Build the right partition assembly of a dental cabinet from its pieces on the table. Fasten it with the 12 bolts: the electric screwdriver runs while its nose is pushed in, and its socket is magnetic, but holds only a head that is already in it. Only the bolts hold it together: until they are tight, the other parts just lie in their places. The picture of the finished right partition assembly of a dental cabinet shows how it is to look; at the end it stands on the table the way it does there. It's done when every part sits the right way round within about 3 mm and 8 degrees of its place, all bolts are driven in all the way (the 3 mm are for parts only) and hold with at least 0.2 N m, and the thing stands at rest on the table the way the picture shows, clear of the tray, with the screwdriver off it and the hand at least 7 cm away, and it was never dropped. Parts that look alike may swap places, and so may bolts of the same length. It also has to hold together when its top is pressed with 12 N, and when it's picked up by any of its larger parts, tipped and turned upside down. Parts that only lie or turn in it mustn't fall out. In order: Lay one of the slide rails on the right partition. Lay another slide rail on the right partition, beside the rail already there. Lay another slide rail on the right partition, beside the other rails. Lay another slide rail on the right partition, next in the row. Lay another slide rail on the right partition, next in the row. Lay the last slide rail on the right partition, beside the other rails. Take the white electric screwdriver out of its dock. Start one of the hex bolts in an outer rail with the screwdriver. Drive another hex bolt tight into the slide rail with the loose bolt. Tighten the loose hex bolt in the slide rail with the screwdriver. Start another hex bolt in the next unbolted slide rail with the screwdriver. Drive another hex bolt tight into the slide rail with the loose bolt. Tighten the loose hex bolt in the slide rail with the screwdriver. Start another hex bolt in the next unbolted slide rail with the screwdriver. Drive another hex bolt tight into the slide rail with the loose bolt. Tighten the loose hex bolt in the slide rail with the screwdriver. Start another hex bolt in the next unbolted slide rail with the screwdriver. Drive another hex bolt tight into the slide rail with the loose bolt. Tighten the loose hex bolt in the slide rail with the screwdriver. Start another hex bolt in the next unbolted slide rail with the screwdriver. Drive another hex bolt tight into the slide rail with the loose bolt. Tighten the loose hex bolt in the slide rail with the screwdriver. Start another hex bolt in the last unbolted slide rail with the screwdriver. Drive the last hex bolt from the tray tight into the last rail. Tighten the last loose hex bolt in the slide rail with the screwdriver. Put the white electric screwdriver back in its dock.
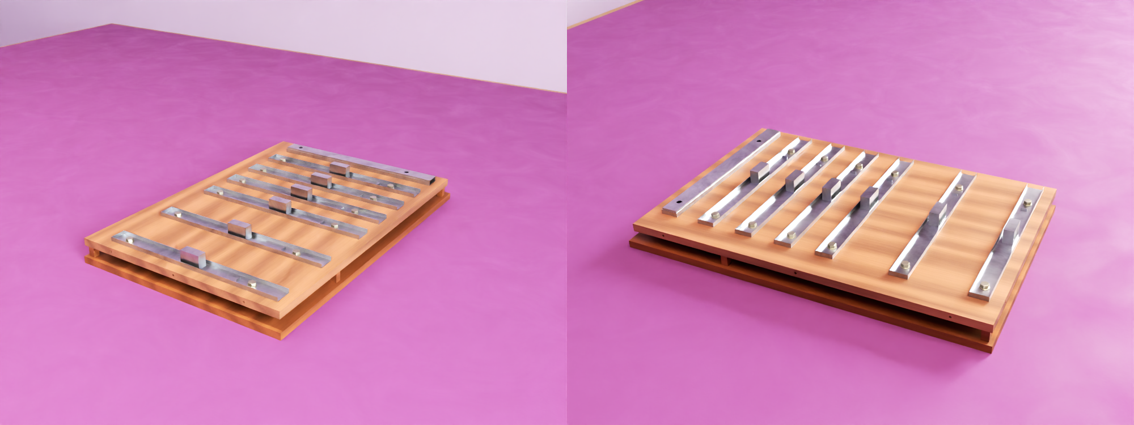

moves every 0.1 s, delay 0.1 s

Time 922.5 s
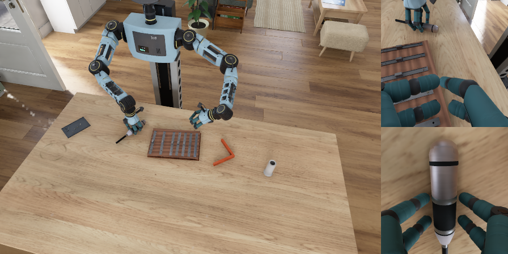C551 R419787482500600499575499433037t518473631i519527631m481527631r481473631e369722540 L502760476425559530537500593000t501500632i519487605m481487606r481513606e556709534

Rt500505500i500495500m500494500r500505500
Rt500505500i500495500m500494500r500506500
Rt500499500i500499500m500499500r500503500
Rt500503499i500494498m500494498r500506498
R499500501t500506498i500489497m500488496r500510497
Rt500507498
Ri500490497r500510497
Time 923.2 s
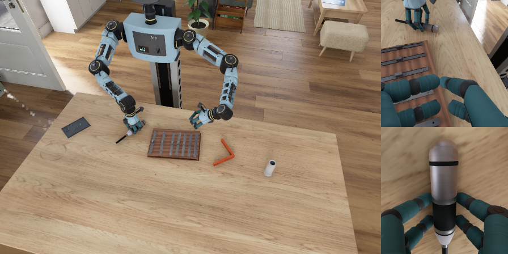C551 R419787482500600499575499433028t518478631i519522631m481522631r481478631e369722540 L502760476425559530537500593000t501500632i519487605m481487606r481513606e556709534

hold
hold
hold
hold
hold
hold
hold
hold
hold
hold
Rt500509498i500485495m500484495r500515495
Rt500517494i500475489m500474489r500526489
Rt500522491i500467484m500466483r500533484
hold
Rr500532484
Rt500520492i500467484
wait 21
Ri500467483
hold
R499495501m500466482 L498496502
R499490501 L497493502501501501500
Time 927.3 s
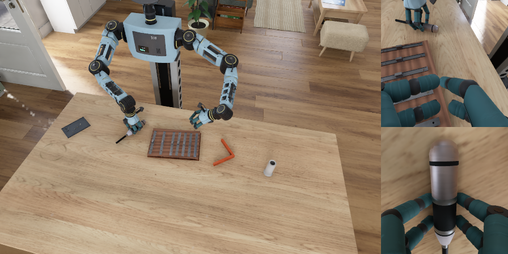C551 R418787482500600499575499433026t518479630i519521631m481521631r481479631e369722540 L502760476425559530537500593000t501500632i519487605m481487606r481513606e556709534

R500486501 L495489503501502501500
R500483502 L493487505501503502500
R500482502e497491497 L490484506501504502500
R500482502500499499500 L488482506502504503500
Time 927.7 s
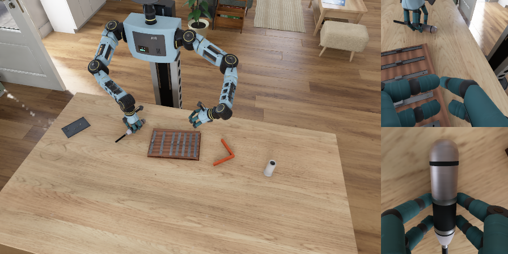C551 R418784482500600499575499433026t518479630i519521631m481521631r481479631e368721540 L501757476425558532539500592000t501500632i519487605m481487606r481513606e556709534

R499481504500497499500 L485480507502505503500
R498477507500495498500 L483480508502505504500
R498468516500489496500 L482480509502505504500
R498458526500483493500 L481480509502505504500
